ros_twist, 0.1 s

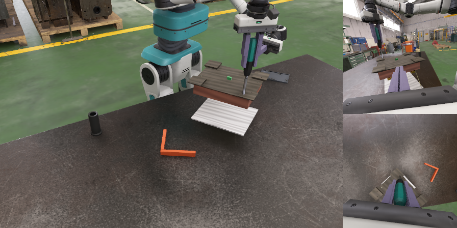R 582 -248 321, 2 -2 -100, -60 -80 1, 27. L 450 9 212, 0 -99 -13, -100 0 0, 2. Base. Camera 1045 -1125 802, -56 58 -59, 72 69 0

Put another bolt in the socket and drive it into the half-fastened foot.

right_twist: {linear: {x: 0.000, y: 0.000, z: 0.000}, angular: {x: 0.00, y: 0.00, z: 0.00}}
right_gripper: {position: 0.000}
left_twist: {linear: {x: 0.000, y: 0.000, z: 0.000}, angular: {x: 0.00, y: 0.00, z: 0.00}}
left_gripper: {position: 0.000}
cmd_vel: {linear: {x: 0.000, y: 0.000}, angular: {z: 0.00}}
